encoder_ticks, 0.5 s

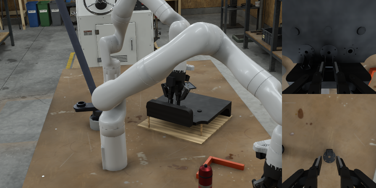R joints -34 56 20 62 -23 75 -24, 512 -698 84, -4 17 -98, 98 20 0, 38. L joints 61 35 14 95 -23 52 -84, 322 -93 132, -12 -14 -98, 76 -65 0, 24. Camera 100 -1606 814, 5 92 -38, 100 -7 -4
1665,2683,2276,2751,1789,2896,1779,38,2744,2443,2211,3125,1782,2642,1091,24

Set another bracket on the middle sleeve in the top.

1665,2683,2276,2751,1789,2896,1779,38,2740,2445,2207,3132,1777,2632,1097,0
